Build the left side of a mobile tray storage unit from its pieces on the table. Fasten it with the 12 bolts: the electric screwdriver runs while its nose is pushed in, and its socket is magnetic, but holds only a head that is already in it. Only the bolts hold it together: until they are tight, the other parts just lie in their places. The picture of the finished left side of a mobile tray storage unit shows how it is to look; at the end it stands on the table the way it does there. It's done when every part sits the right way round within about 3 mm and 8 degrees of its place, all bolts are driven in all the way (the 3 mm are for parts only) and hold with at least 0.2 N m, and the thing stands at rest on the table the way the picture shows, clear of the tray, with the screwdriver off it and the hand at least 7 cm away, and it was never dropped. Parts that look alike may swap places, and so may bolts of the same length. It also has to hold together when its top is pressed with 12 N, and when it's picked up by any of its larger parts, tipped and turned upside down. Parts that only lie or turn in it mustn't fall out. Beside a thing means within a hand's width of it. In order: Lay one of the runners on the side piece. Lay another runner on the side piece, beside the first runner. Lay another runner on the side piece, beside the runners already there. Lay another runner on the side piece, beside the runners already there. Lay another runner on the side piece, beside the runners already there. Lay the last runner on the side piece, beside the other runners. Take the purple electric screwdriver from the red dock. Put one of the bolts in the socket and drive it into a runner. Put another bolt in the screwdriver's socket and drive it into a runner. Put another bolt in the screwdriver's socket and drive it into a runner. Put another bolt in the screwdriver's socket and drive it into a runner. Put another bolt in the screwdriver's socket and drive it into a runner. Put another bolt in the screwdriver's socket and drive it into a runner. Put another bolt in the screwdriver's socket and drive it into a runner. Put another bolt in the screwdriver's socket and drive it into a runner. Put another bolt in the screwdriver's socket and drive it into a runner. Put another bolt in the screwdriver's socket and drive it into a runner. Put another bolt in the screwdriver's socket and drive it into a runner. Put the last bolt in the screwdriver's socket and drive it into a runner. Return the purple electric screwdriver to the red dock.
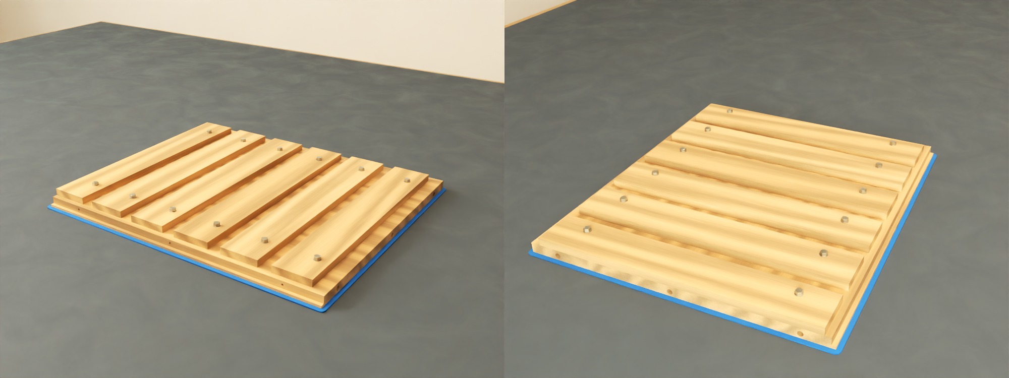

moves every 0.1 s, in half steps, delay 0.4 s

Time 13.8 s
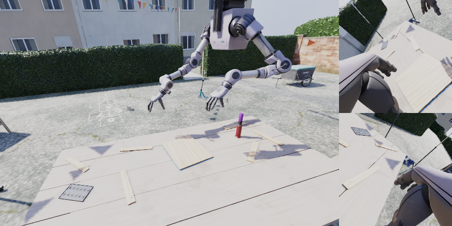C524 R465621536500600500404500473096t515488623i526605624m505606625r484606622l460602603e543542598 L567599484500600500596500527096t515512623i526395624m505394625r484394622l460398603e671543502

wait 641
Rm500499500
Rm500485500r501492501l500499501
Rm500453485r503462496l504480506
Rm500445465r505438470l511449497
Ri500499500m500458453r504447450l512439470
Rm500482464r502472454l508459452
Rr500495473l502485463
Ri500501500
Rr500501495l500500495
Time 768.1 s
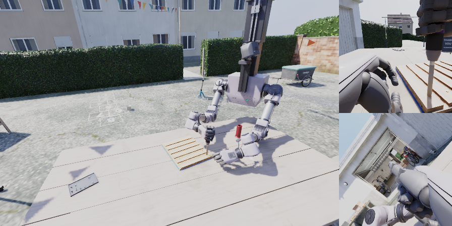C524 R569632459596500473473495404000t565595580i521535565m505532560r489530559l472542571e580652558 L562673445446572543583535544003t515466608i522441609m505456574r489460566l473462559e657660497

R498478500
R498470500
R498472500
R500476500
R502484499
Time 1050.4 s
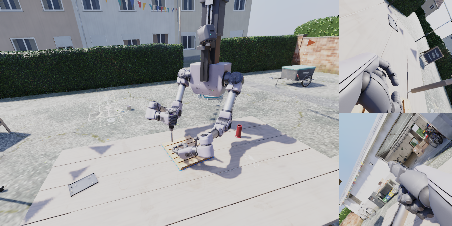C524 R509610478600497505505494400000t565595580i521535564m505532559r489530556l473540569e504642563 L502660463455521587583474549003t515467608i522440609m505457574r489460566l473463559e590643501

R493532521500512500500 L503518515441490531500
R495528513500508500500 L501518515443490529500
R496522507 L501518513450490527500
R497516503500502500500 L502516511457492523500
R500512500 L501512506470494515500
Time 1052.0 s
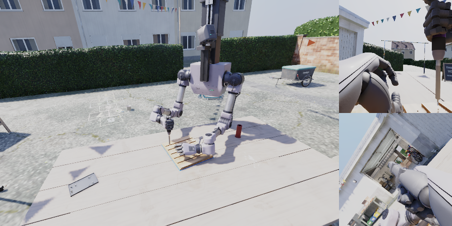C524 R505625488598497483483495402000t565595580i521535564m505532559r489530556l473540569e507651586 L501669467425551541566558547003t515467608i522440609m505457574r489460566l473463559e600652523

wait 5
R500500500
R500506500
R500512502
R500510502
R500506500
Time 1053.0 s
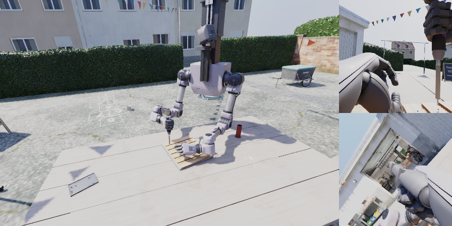C524 R505625488598497483483494402000t565595580i521535564m505532559r489530556l473540569e507651586 L501669467425552541566558547003t515467608i522440609m505457574r489460566l473463559e600652523

R500502500
R500502500
R500504500
hold
hold
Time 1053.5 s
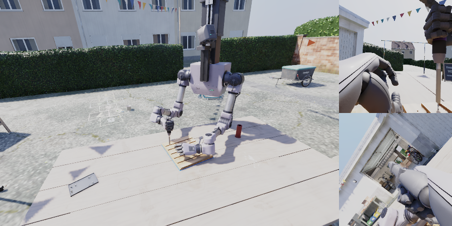C524 R505627488598497483483494402000t565595580i521535564m505532559r489530556l473540569e508651586 L501669467425552541566558547003t515467608i522440609m505457574r489460566l473463559e600652523

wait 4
R500500500
R500504500
R500508500
R500510500
R500510500
R500510500
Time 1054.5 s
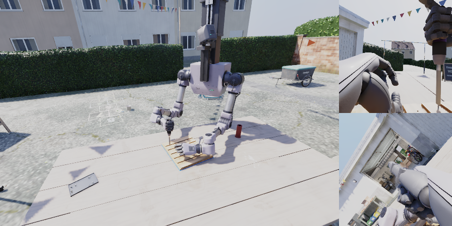C524 R505628488598497483483494402000t565595580i521535564m505532559r489530556l473540569e508651586 L501669467425552541566558547003t515467608i522440609m505457574r489460566l473463559e600652523

R500512500
hold
hold
hold
R498508501
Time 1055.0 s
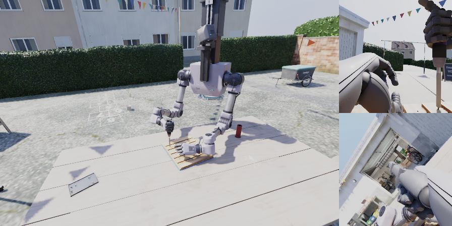C524 R505630488598497483483494402000t565595580i521535564m505532559r489530556l473540569e508651586 L501669467425551541566558547003t515467608i522440609m505457574r489460566l473463559e600652523

hold
hold
hold
R500508500
hold
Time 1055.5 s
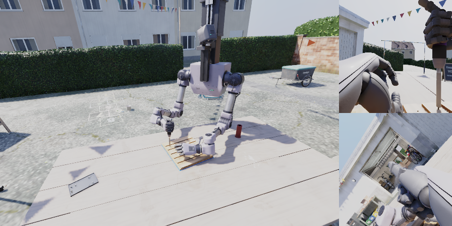C524 R505630488598498483483494402000t565595580i521535564m505532559r489530556l473540569e508651586 L501669467425552541566558547003t515467608i522440609m505457574r489460566l473463559e600652523

hold
R498508501
hold
hold
hold
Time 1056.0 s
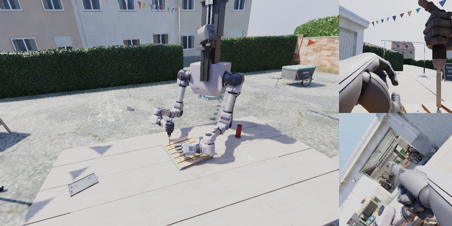C524 R505631488598498483483494402000t565595580i521535564m505532559r489530556l473540569e508651586 L501669467425552541566558547003t515467608i522440609m505457574r489460566l473463559e600652523

R500508502
hold
hold
R498508500
hold
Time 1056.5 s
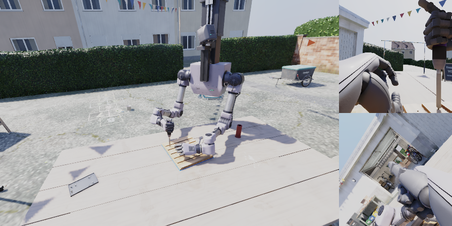C524 R505631488598498483483494402000t565595580i521535564m505532559r489530556l473540569e508651586 L501669467425552541566558547003t515467608i522440609m505457574r489460566l473463559e600652523

hold
R500508502
hold
hold
hold
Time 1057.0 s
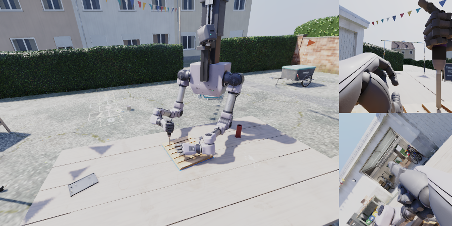C524 R505631488598498483483494402000t565595580i521535564m505532559r489530556l473540569e508651586 L501669467425552541566558547003t515467608i522440609m505457574r489460566l473463559e600652523

R498508501
hold
hold
R500508500
hold
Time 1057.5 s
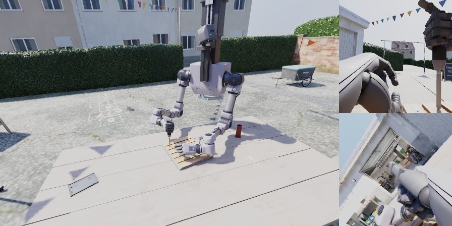C524 R505631488598498483483494402000t565595580i521535564m505532559r489530556l473540569e508651586 L501669467425552541566558547003t515467608i522440609m505457574r489460566l473463559e600652523

hold
R498508501
hold
hold
R500508502
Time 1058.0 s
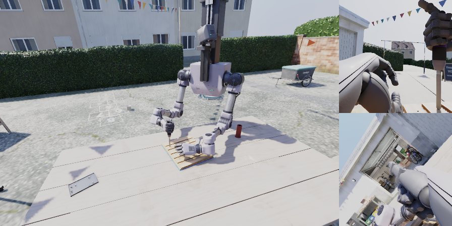C524 R505631488598498483483494402000t565595580i521535564m505532559r489530556l473540569e509651586 L501669467425552541566558547003t515467608i522440609m505457574r489460566l473463559e600652523

hold
hold
hold
R498510501
hold
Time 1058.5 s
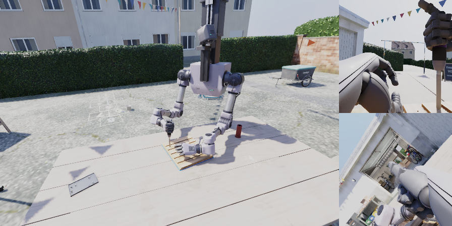C524 R505632488598498483483494402000t565595580i521535564m505532559r489530556l473540569e509651587 L501669467425552541566558547003t515467608i522440609m505457574r489460566l473463559e600652523

hold
R500508500
hold
hold
hold
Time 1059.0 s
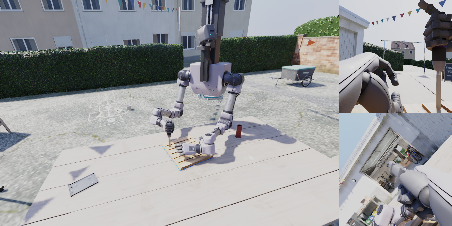C524 R505632488598498483483494402000t565595580i521535564m505532559r489530556l473540569e508651587 L501669467425552541566558547003t515467608i522440609m505457574r489460566l473463559e600652523

hold
R498508501
hold
hold
R500508502
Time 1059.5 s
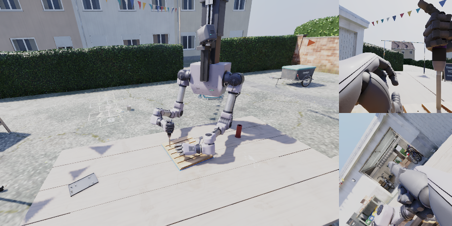C524 R505632488598498483483494402000t565595580i521535564m505532559r489530556l473540569e509651586 L501669467425552541566558547003t515467608i522440609m505457574r489460566l473463559e600652523

hold
hold
Rr500502497l500500498
hold
R500510502
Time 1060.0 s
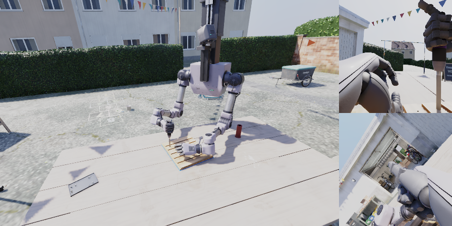C524 R506632488599498483483494402000t565595580i521534563m505531558r489530556l473540569e509651586 L501669467425552541566558547003t515467608i522440609m505457574r489460566l473463559e600652523

hold
hold
hold
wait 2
R498506501
R498502501
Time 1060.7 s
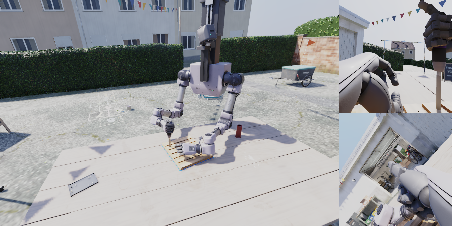C524 R505632488598498483483494402000t565595580i521535564m505531559r489530556l473540569e509651587 L501669467425552541566558547003t515467608i522440609m505457574r489460566l473463559e600652523

R498498501
R500496502
R500492502
R500486500
R498476500r500501497
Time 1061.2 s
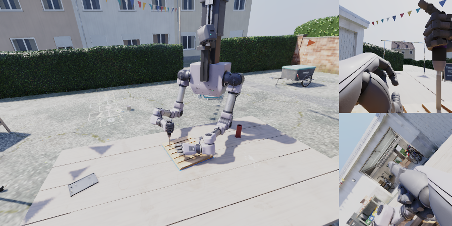C524 R505631488598498483483494402000t565595580i521535564m505531559r489530556l473540569e508651586 L501669467425552541566558547003t515467608i522440609m505457574r489460566l473463559e600652523

R498470500
R500474500
R500478500
R500486500
hold
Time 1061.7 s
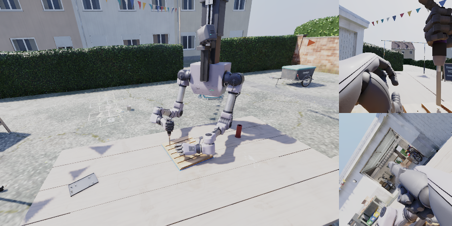C524 R505627488598497483483495402000t565595580i521535564m505531559r489530556l473540569e508651586 L501669467425551541566558547003t515467608i522440609m505457574r489460566l473463559e600652523

R500498500
hold
hold
hold
hold
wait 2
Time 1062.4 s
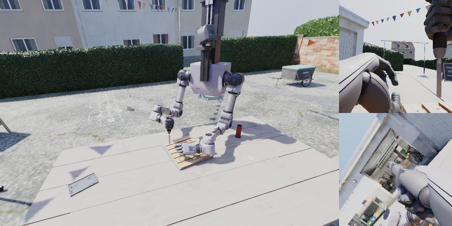C524 R505624488598497483483494402000t565595580i521535564m505531559r489530556l473540569e507651586 L501669467425552541566558547003t515467608i522440609m505457574r489460566l473463559e600652523

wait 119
L500500498t501499500i500501500
R496496499 L508502492500500498500t501498500
R492494498 L516504483499498494500t501496498i500504498m500500498r500500498l500499499
R488492499500502502500 L530508468499496485500t501494498i500506497m500500497r500500497l500500497
R486492499 L542512453501496480500m500500497r500500497
R482490500500502500500 L556516438502494476500t499502502i500498502m500500502r500500502l500500502
R476486498500502500500 L566518425503492472500l500500503
R472482497 L571512421501488471500
R470480497500504502500 L571508421501486471500
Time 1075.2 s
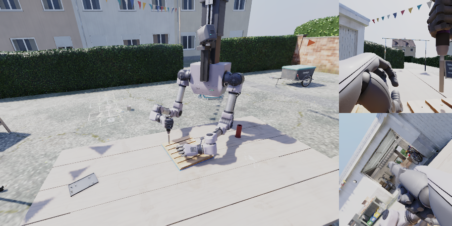C524 R503623488598497482482494402000t565595580i521535564m505531559r489530556l473540569e505650586 L507671461429558540570552549000t517461606i522446607m505457571r489460564l473463557e604652519

R466478496 L570502422500486473500t500501500
R462474497500504500500 L570498422500484473500
R458472496500506500500 L569494426500482475500
R457474500 L571488427500482475500
R457472500500504502500 L575484428500480475500
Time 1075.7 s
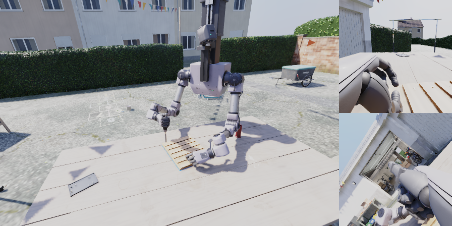C524 R496618488598497480479494402000t565595580i521535564m505531559r489530556l473540569e497648587 L525674441441573534575533557000t515465608i522442610m505457574r489460566l473463560e614650506

R458472496500506500500 L574480425499478477500
R458472496500506500500 L572476425497478479500
R457474498500504500500 L571472429497478481500
R457472498500504502500 L570468433496476483500
R457474498500504502500 L570462433496474483500
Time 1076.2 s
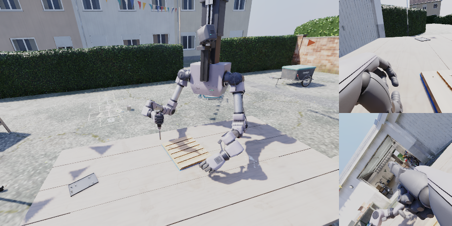C524 R485611487597497475475494403000t565595580i521535564m505531559r489530556l473540569e487643587 L544672421453585525570518570001t515465608i522442610m505457574r489460566l473463560e623645496

R457474498500504500500 L571456435494474482500
R457476498500506500500 L573454438494474484500
R464478497 L572452441495474486500
R468482496500504500500 L571452445495474488500
R472482497 L576464449497472487500
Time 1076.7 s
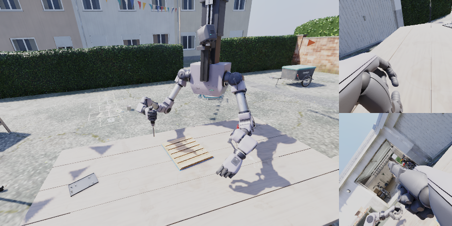C524 R474605487596496472471494404000t565595580i521535564m505531559r489530556l473540569e478638587 L563663402463592513555510583001t515465608i522442610m505457574r489460566l473463560e630639487

R474482498500504502500 L580480458501468488500
R478486499 L584504469507466489500
R484492498 L587526480511464490500
R490494500 L592540487513464491500
R490492500500502500500 L597546491515460491500
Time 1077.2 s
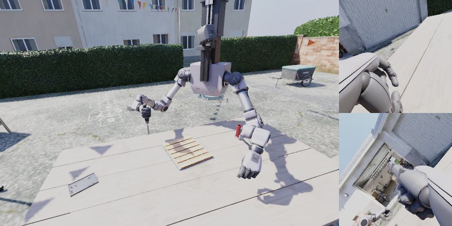C524 R465600486595496468468494405000t565595580i521535564m505531559r489530556l473540569e473634587 L583653388472596503534507594001t515465608i522442610m505457574r489460566l473463560e638632480

L598544493515460491500
L600542496513460489500
L601538498511460488500
L599534498509460490500
L601528500507460489500
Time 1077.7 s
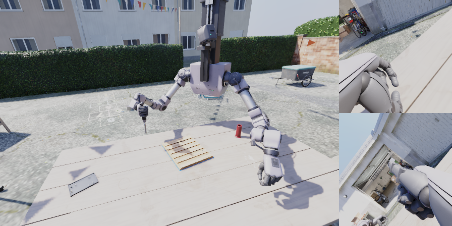C524 R462598486594496467467494406000t565595580i521535564m505531559r489530556l473540569e471632587 L607662384478597505501495600001t515465608i522442610m505457574r489460566l473463560e648629481

L603524500505460487500
L604520503503460486500
L606518505501460486500
L605512507499460487500
L603508509497462487500
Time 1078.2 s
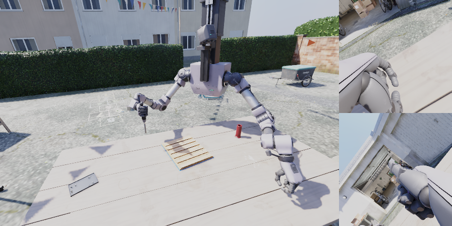C524 R462598486594496467467494406000t565595580i521535564m505531559r489530556l473540569e471632587 L634670383485599506465489593001t515465608i522442610m505457574r489460566l473463560e655626482

L595502509495464486500
L580502509497470487500
L556502506498478491500
L536500503498486493500
L518500502
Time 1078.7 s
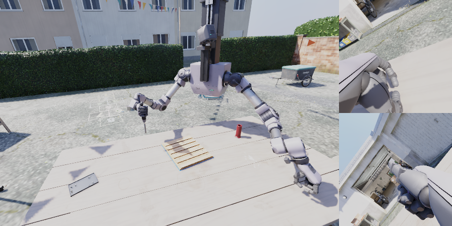C524 R462598486594496467467494406000t565595580i521535564m505531559r489530556l473540569e471632587 L662673384495600502434495575001t515465608i522442610m505457574r489460566l473463560e663622484

L506500501
hold
hold
hold
hold
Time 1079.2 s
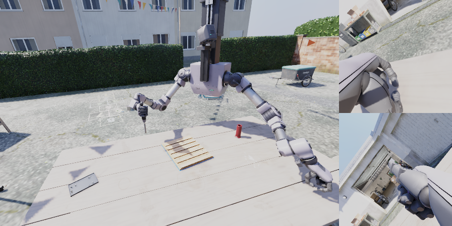C524 R462598486594496467467494406000t565595580i521535564m505531559r489530556l473540569e471632587 L671674385500600500426500567001t515465608i522442610m505457574r489460566l473463560e664620484

B502501493
B507503480
B513505464
B518507451
B522508439
R498498500 B525509430
